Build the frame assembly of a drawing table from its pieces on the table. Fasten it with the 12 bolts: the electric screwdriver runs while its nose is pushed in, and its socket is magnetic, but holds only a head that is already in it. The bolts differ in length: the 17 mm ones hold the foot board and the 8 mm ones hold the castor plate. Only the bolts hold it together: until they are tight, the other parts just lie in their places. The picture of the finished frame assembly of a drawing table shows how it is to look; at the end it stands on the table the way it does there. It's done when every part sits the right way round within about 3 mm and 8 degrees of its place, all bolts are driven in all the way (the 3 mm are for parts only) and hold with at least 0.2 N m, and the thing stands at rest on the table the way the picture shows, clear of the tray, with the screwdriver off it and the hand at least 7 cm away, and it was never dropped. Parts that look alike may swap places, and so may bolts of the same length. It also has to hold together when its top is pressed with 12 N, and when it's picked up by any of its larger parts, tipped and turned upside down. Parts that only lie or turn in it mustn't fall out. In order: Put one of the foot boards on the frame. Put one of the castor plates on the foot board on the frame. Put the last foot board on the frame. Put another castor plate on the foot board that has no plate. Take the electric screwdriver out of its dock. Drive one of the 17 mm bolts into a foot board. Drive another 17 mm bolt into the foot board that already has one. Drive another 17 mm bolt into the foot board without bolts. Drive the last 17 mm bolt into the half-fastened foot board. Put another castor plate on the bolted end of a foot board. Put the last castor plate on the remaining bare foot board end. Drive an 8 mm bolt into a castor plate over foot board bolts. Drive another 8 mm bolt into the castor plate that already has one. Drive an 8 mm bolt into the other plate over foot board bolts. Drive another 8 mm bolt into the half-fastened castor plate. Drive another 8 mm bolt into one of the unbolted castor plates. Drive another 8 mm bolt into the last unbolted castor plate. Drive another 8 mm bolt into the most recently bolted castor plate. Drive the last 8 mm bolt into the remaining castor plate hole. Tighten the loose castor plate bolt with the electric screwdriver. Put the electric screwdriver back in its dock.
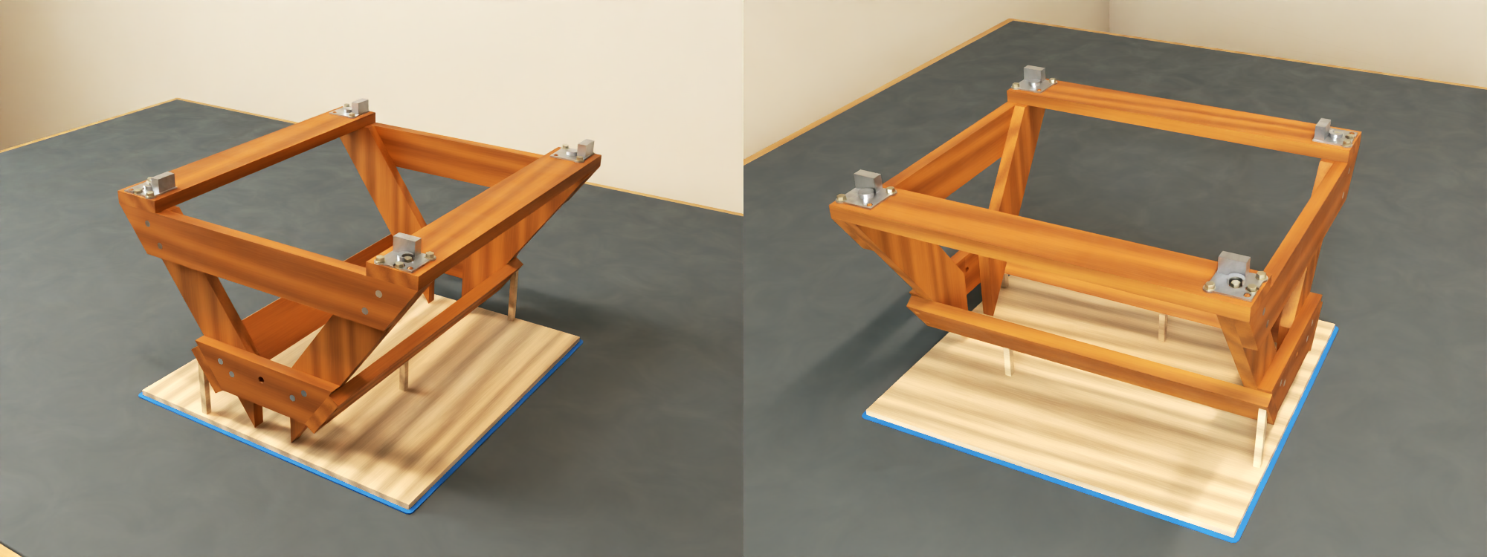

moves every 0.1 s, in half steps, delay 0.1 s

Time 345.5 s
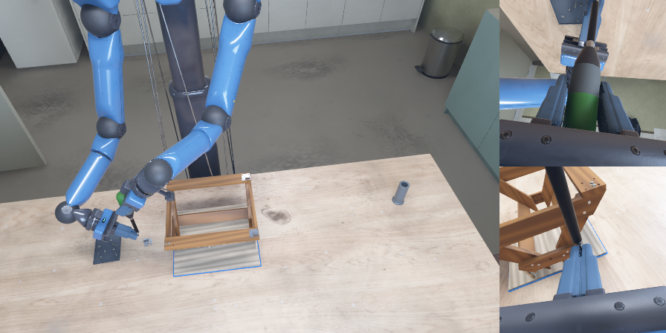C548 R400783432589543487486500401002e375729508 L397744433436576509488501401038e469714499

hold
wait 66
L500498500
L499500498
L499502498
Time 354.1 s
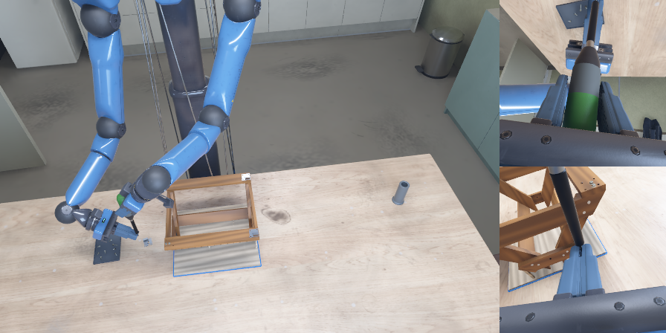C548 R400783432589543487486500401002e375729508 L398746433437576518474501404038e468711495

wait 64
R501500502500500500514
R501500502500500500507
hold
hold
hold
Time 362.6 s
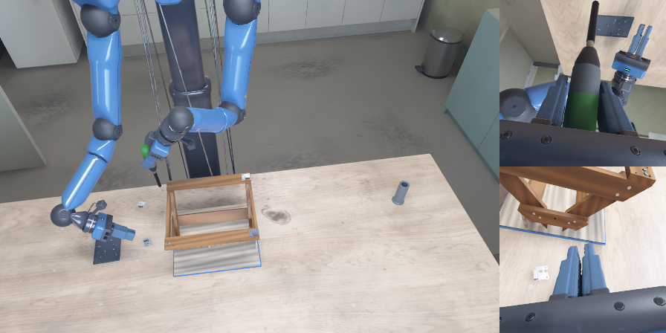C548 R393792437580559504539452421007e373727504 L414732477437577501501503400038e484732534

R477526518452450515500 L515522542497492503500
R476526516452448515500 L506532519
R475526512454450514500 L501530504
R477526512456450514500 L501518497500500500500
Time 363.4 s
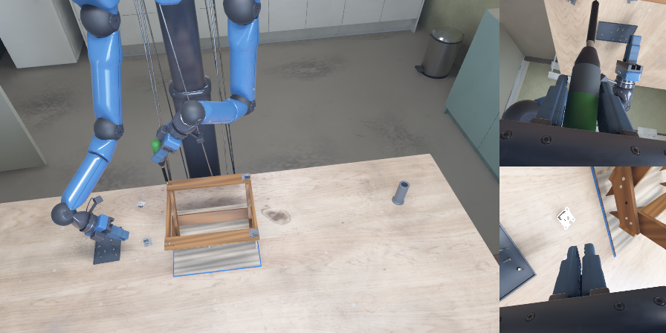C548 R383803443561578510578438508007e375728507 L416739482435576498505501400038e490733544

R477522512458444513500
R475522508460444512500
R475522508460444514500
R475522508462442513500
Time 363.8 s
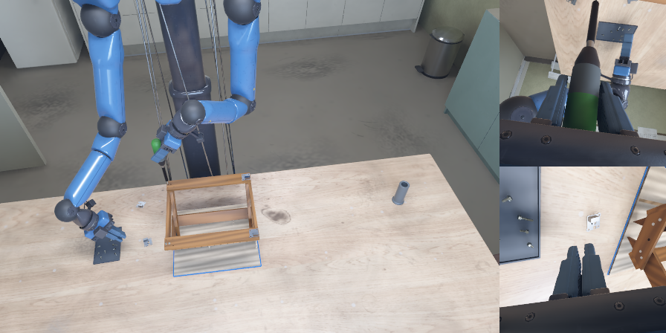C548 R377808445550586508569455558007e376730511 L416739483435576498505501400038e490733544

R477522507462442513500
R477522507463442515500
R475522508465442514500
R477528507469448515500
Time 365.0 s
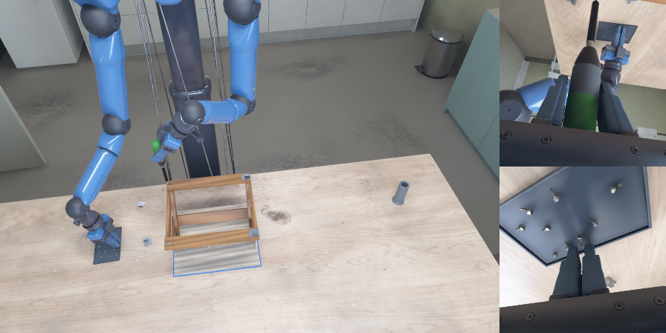C548 R369822448532595497511500599007e378731516 L416739483435576498505501400038e490733544

hold
hold
hold
hold
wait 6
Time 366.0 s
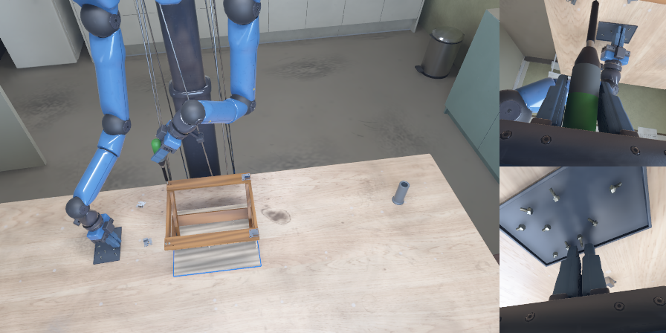C548 R369822448532595497512500599007e378731516 L416739483435576498505501400038e490733544

hold
hold
hold
hold
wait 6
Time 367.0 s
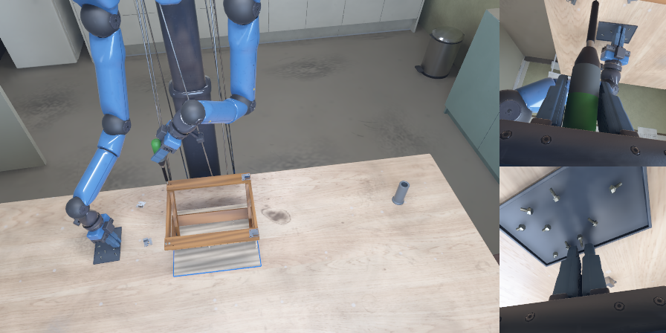C548 R369822448532595497512500599007e378731516 L416739483435576498505501400038e490733544

hold
hold
hold
hold
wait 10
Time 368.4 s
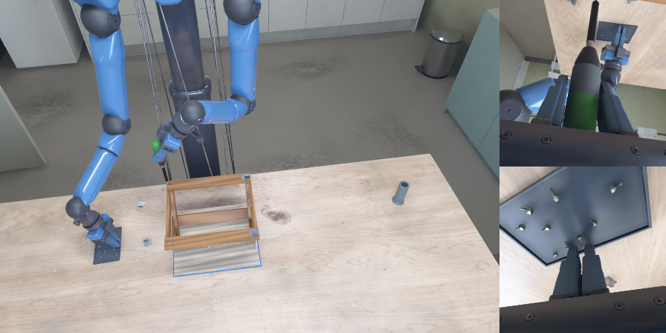C548 R369822448532595497512500599007e378731516 L416739483435576498505501400038e490733544

hold
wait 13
R501500502 L501500502
R499504503501504502500 L500502500
R499508503 L500502500
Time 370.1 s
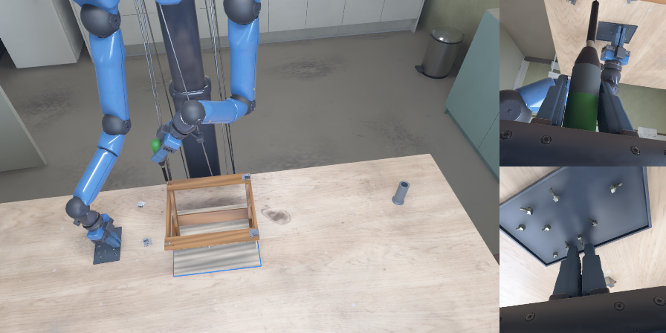C548 R368823448531595496513500599007e378731516 L416739483435576498505501400038e490733544

R501508502 L500502500
R500506500 L502502499
R500504500 L500502500
R500504500 L500502500
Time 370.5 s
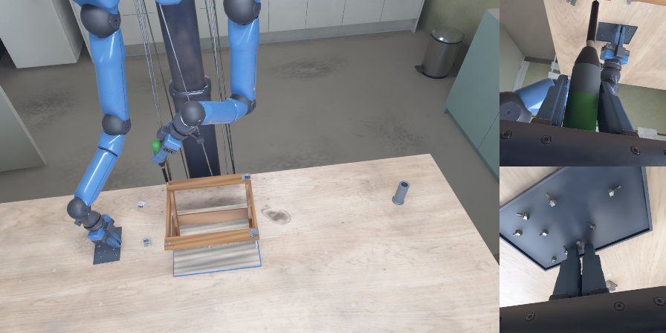C548 R368825448531595497513499599007e378731515 L416740482435576498505501400038e490733544

L500502500
R500502500498500501493 L502502499
L502502499
hold
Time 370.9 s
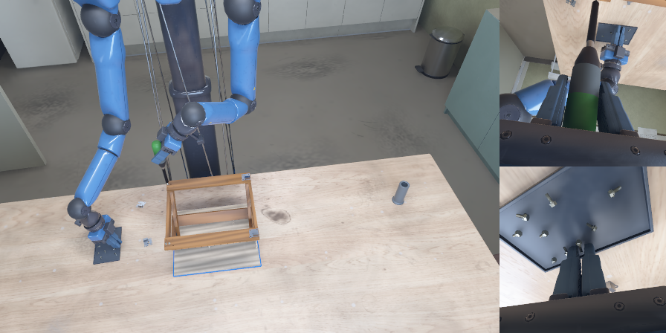C548 R368825448531595496513500599008e378731516 L416741482435576498505501400038e490733545

hold
hold
hold
hold
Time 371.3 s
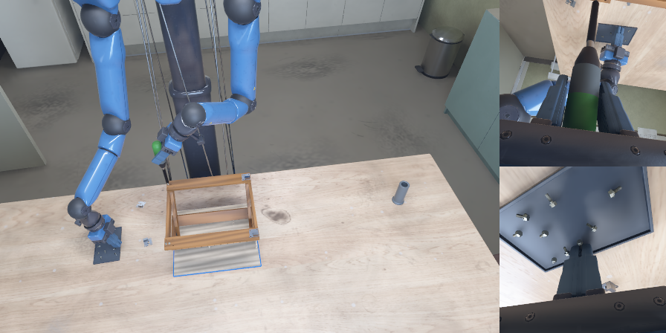C548 R368825448531595496513500599002e378731516 L416741482435576498505501400038e490733545

hold
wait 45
L500500500
L500502500
L498504501
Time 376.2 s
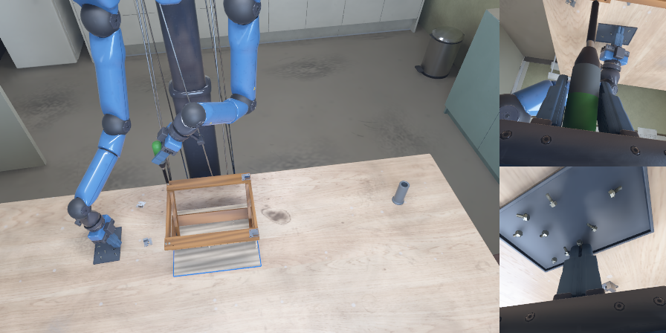C548 R368825448531595496513500599002e378731516 L416742482435576498505501400038e491733545

L498504501
L500502500
hold
L500500500
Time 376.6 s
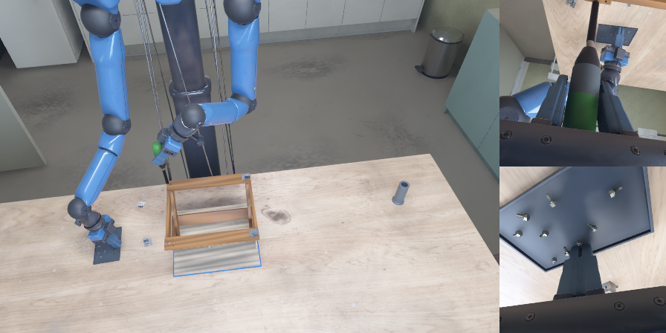C548 R368825448531595496513500599002e378731516 L416742483435576498505501400038e491733545

L500502500
hold
hold
L500502500
L502508499
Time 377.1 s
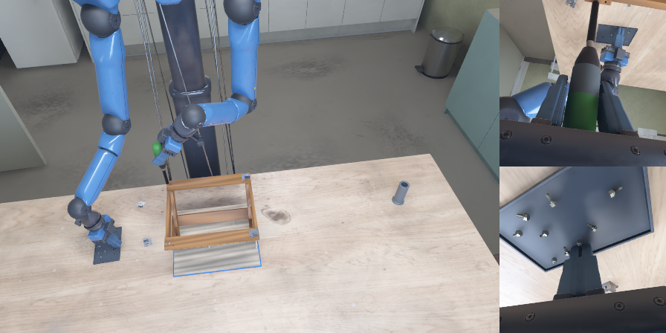C548 R368825448531595496513500599002e378731516 L416743483435576498505501400038e491733545

L502514499
L500514500
hold
hold
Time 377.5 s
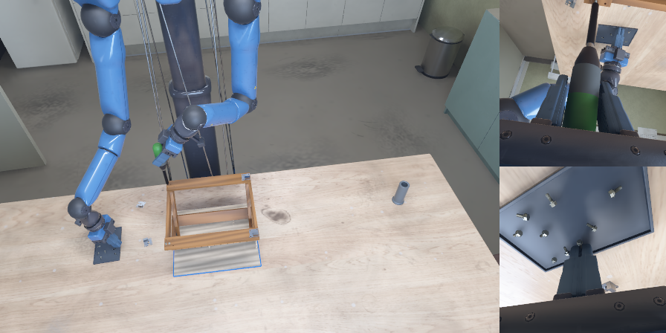C548 R368825448531595496513500599002e378731515 L416744483435576498505501400038e491733546

L500510500
hold
hold
R501492502
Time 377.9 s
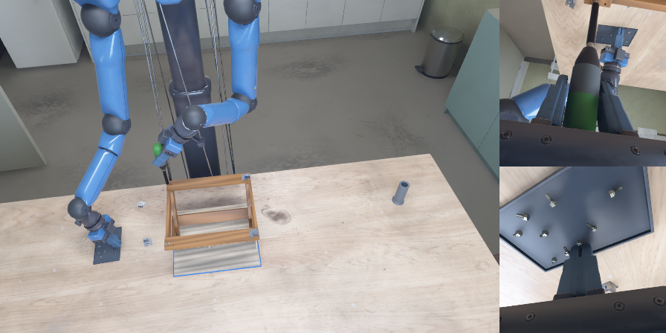C548 R369824448531595496513500599002e378731515 L416744483435576498505501400038e491733546

R501480502502502499500
R506468498509516494500
R516462496518532491500
R519464494525544488500
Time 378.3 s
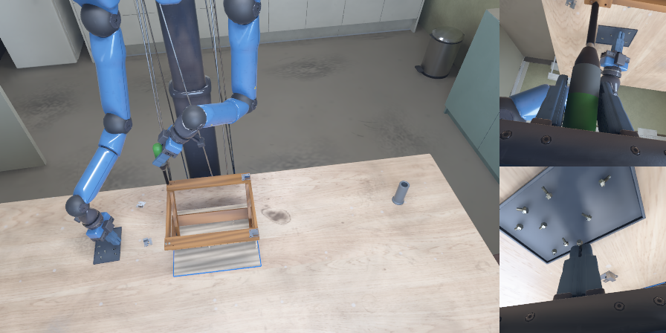C548 R370818448533594498525493596002e379731517 L416744483435576498505501400038e491733546

R521470494531554485500
R525474492534558484500 L500510500
R524476490537556485500
R524476490537556485500
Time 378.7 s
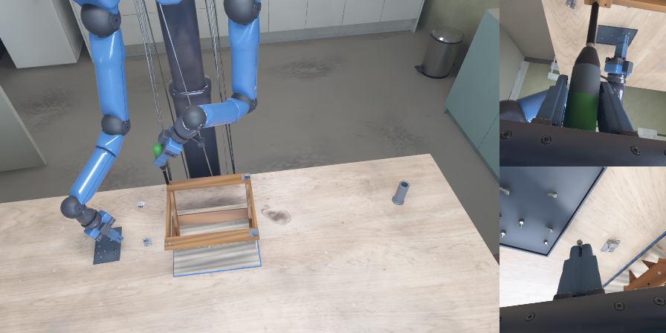C548 R375812446544590505560467573002e377730513 L416744483435576498505501400038e491733546

R525476492538556487500
R525478492540556486500
R524476490540554486500
R523474488540554488500
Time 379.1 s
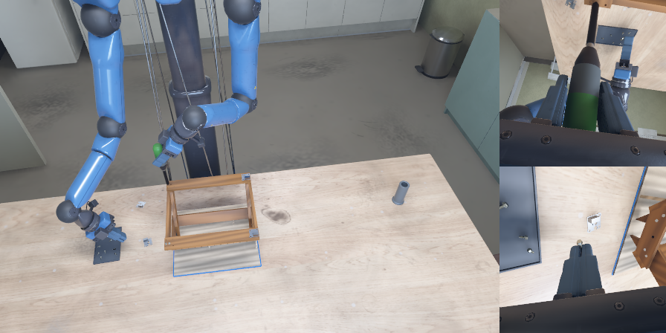C548 R381807444556582509578444529002e375729508 L416744483435576498505501400038e491733546

R523474488542554487500
R523472488542552487500
R523472488542552487500
R523472487544552486500
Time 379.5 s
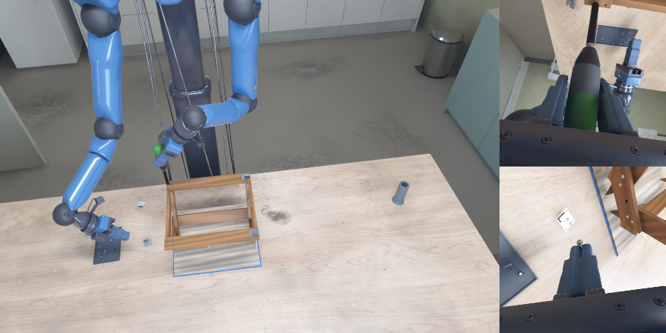C548 R387800442568572509572436471002e374727505 L416744483435576498505501400038e491733546

R523472487546550486500
R524472484546550486500
R524472484546550486500
R524472484546548486500 L500508500
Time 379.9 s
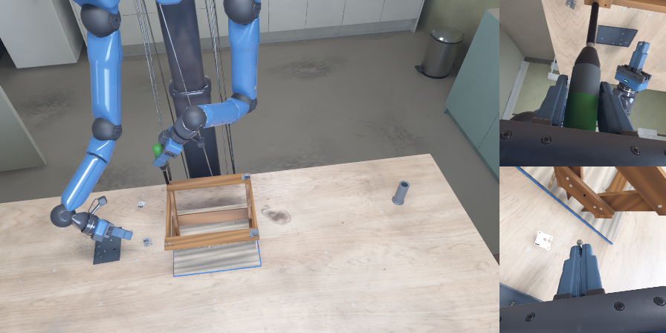C548 R392794438578562505546448427002e373727504 L416744483435576498505501400038e491733546

R526474483545548484500
R526474483546548481500 L500508500
R523472482548546481500
R523472482546544481500
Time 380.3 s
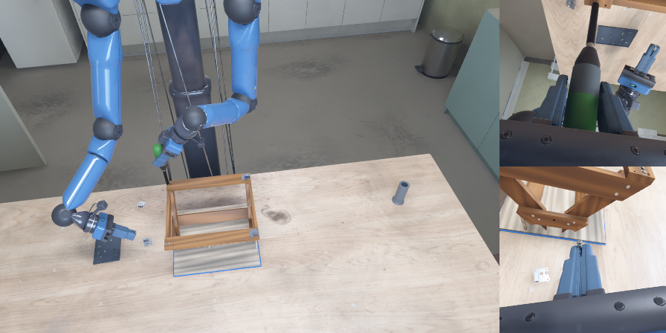C548 R397788434586551496510476403002e374727505 L416745483435576498505501400038e491733546

R523474482544542480500
R516480487534534484500 L500508500
R510486492523522488500
R505492496512510493500
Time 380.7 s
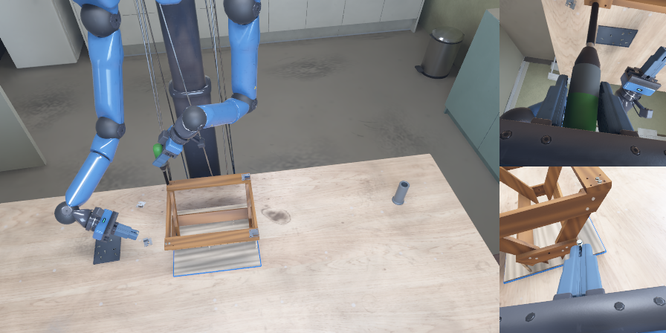C548 R400784432589543488487499401002e375729508 L416745483435576498505501400038e491733546

hold
hold
hold
hold
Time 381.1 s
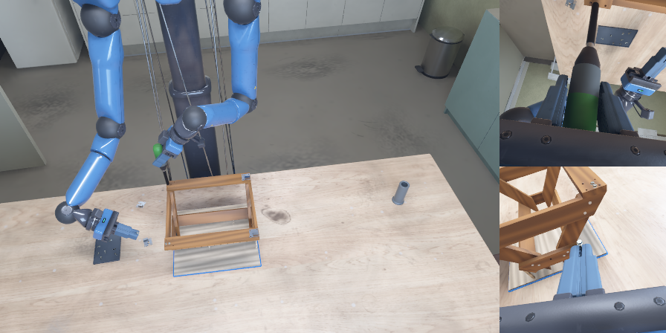C548 R400784432590543488487500401002e375729508 L416745482435576498505501400038e491733546

L500508500
hold
L498508501
hold
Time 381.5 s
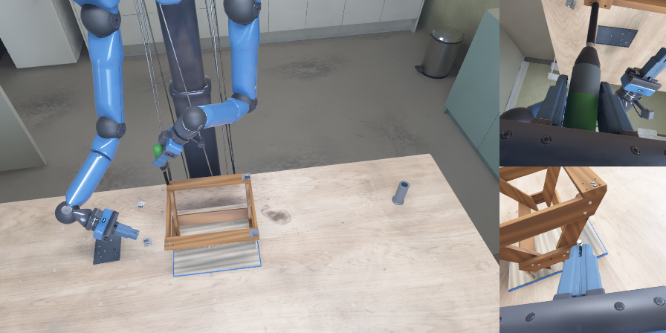C548 R400784432590543488487500401002e375729508 L416745483435576498505501400038e491733546

hold
hold
L500508500
hold
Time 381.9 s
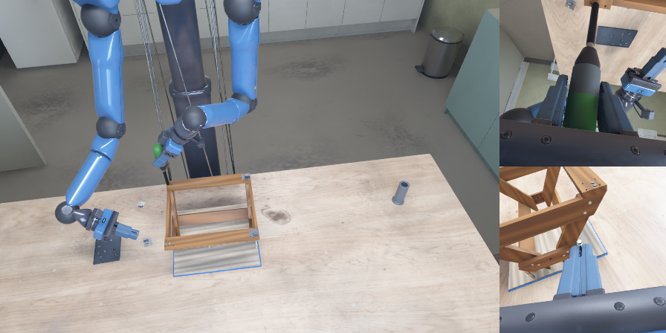C548 R400784432590543488487500401002e375729508 L416745483435576498505501400038e491733546

hold
hold
hold
hold
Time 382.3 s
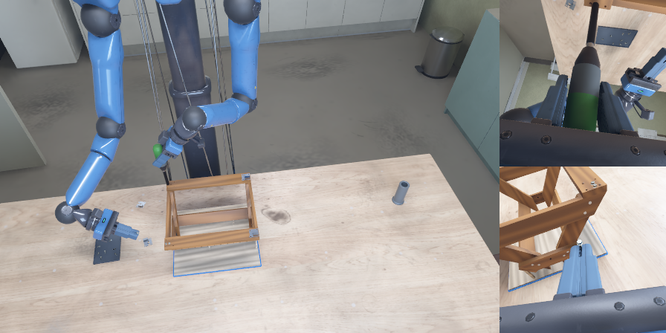C548 R400784432590543488487500401002e375729508 L416745483435576498505501400038e491733546

hold
hold
hold
hold
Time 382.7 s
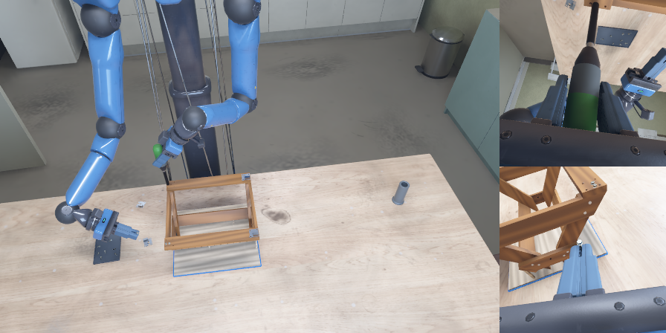C548 R400784432590543488487500401002e375729508 L416745483435576498505501400038e491733546

L500508500
hold
hold
hold
